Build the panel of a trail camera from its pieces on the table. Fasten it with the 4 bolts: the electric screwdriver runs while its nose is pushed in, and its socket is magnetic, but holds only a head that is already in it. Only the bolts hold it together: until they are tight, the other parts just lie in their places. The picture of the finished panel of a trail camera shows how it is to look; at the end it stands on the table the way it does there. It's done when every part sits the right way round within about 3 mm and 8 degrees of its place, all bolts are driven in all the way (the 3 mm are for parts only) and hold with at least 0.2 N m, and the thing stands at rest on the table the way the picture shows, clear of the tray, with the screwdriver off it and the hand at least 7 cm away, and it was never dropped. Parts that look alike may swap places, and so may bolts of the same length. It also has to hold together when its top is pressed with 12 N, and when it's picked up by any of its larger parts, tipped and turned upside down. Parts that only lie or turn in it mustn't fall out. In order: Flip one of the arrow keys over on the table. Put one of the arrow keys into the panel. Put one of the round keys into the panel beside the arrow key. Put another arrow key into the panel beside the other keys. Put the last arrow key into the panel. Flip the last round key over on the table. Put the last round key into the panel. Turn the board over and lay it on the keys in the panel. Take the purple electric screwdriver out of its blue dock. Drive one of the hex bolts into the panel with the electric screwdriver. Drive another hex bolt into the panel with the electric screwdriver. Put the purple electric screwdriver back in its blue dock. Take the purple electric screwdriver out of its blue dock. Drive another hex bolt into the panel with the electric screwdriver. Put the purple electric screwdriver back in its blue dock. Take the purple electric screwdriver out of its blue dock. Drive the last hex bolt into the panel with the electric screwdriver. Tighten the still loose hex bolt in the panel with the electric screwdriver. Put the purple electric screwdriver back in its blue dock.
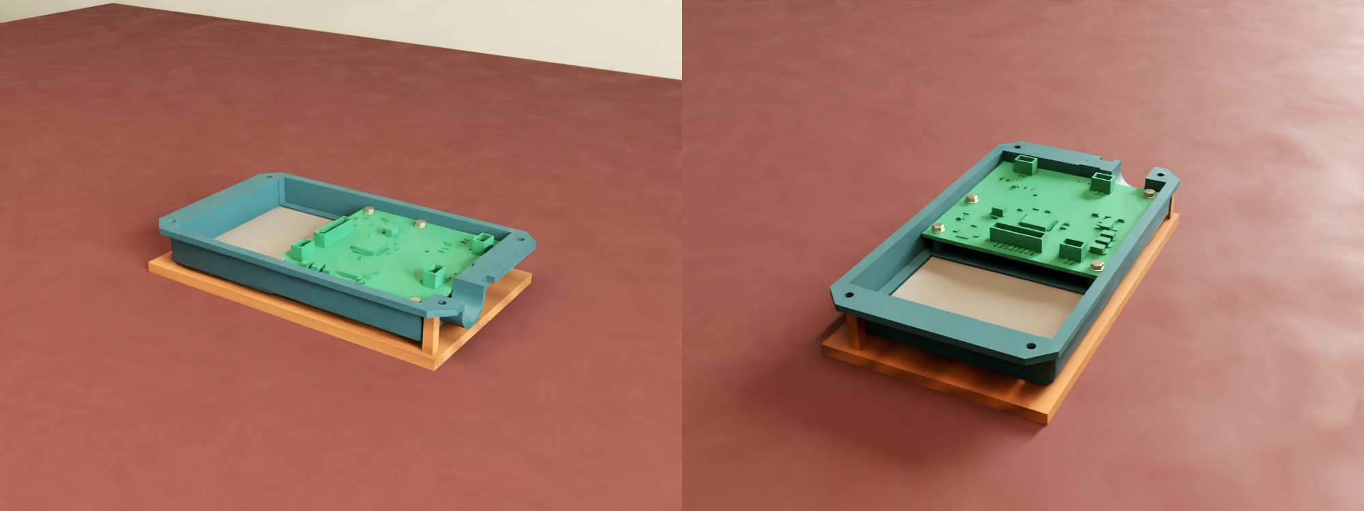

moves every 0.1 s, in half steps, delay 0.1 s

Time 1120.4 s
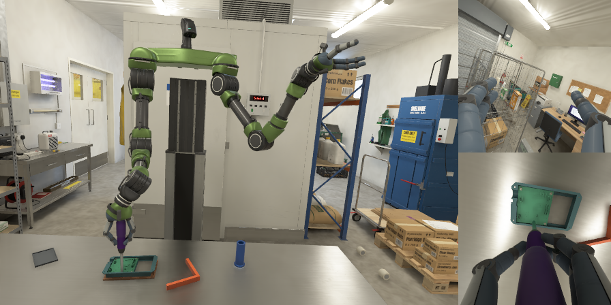C510 R403627466505600496593497537019t500482644i512518646m488516646e391552555 L607443475579477443439475425118t500568645i512433646m488433647e539533551

hold
hold
hold
hold
R498510503
hold
hold
hold
hold
hold
R498510506
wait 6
R497508508498500499500
R495508514494500498500
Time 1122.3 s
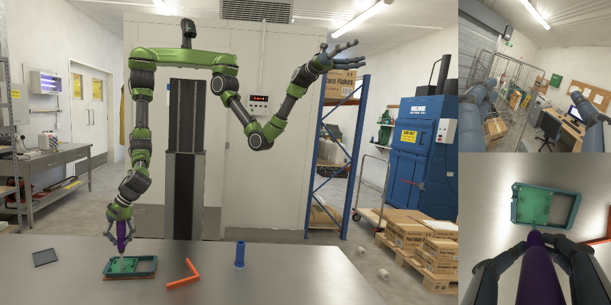C510 R403627466505600496593497537018t500482644i512518646m488516646e391552555 L607443475579477443439475425118t500568645i512433646m488433647e539533551

R494508525484500498500
R491510538475500496500t500527487
R490512550465498496500
R490514557461498496500
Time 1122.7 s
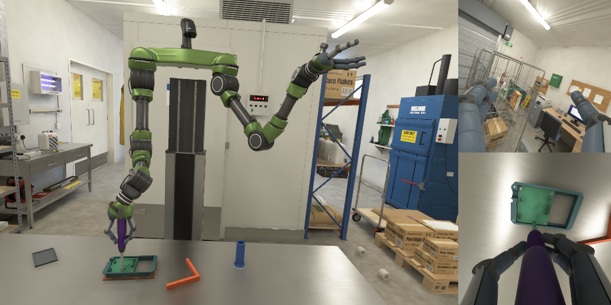C510 R402627469506599487593499537019t500482644i512518646m488516646e389554562 L607443475579477443439475425118t500568645i512433646m488433647e539533551

R490518560458498496500
R490518560459498494500
R491518556461496496500
R491518548464496495500
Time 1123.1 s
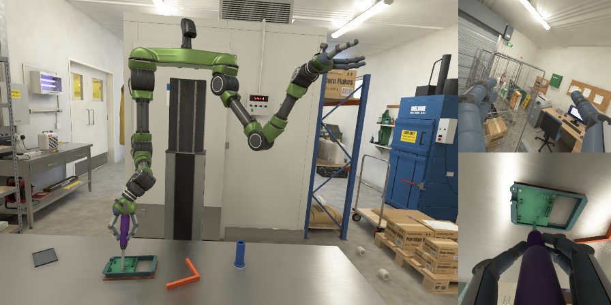C510 R401629477509593464592505538018t500482644i512518646m488516646e383559581 L607443476579477443439475425118t500568645i512433646m488433647e539533551

R494512535474496495500
R497504520484498498500
R498492509
R500480507
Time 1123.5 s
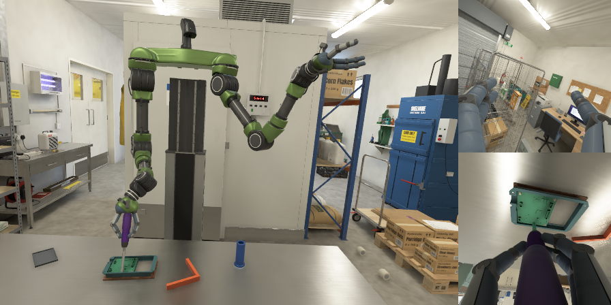C510 R400630482511587452592509538019t500482644i512518646m488516646e378560593 L607442475579477443439475425118t500568645i512433646m488433647e539532551

R497466510
R494456518
R493458522
R494466518
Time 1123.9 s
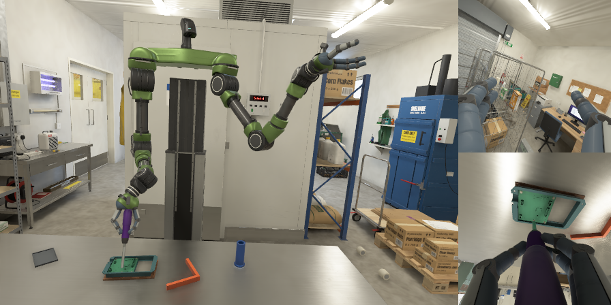C510 R400625484511587451592510538019t500482644i512518646m488516646e377560595 L607443475579477443439475425118t500568645i512433646m488433647e539532551

R496478512
R498488506
hold
hold
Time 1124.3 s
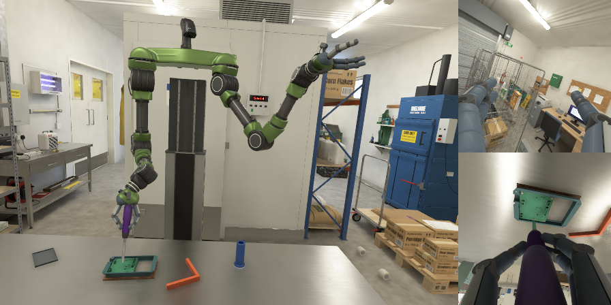C510 R399622486511587451592510538019t500482644i512518646m488516646e376560598 L607443475579477443439475425118t500568645i512433646m488433647e539532551

hold
hold
hold
hold
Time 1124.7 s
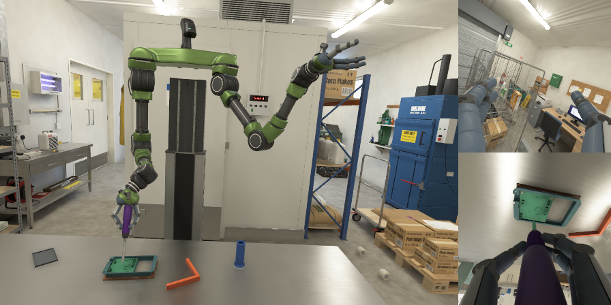C510 R399622486511587451592510538019t500482644i512518646m488516646e376560598 L607443475579477443439475425118t500568645i512433646m488433647e539532551

hold
hold
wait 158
R502496501500498500500
R509492504500496500500
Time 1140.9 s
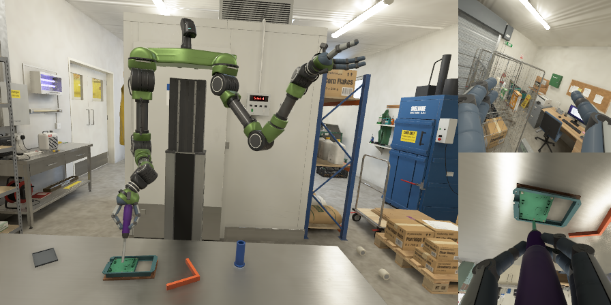C510 R399622486511587451592510538019t500482644i512518646m488516646e376560598 L607443475579477443439475425118t500568645i512433646m488433647e539533551

R524486505502492501500
R542478507505486504500
R562468507506480505500
R582460507507474508500
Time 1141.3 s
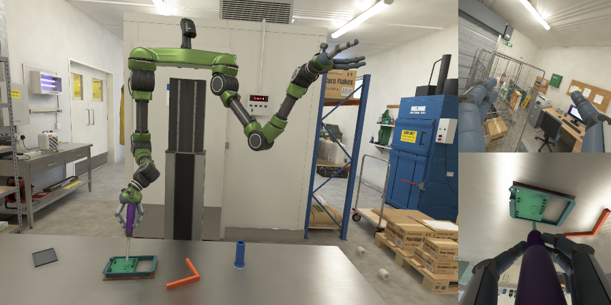C510 R404620486512588453590510543019t500482644i512518646m488516646e376560598 L607443475579477443439475425118t500568645i512433646m488433647e539533551

R598452509508468509500
R609448511510464510500
R616444512510462510500
R618444513510462510500
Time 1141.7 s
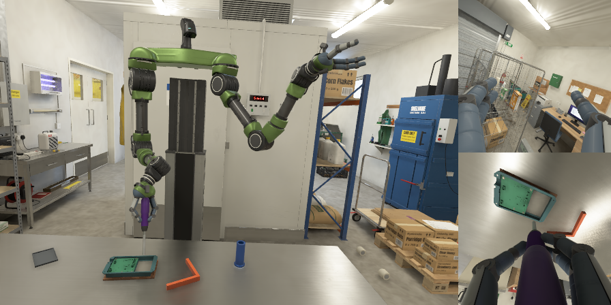C510 R420613487515590460580513559019t500482644i512518646m488516646e378560593 L607443475579477443439475425118t500568645i512433646m488433647e539533551

R616444515510462510500
R615444513512462511500
R615444513512462511500
R615446513512462511500
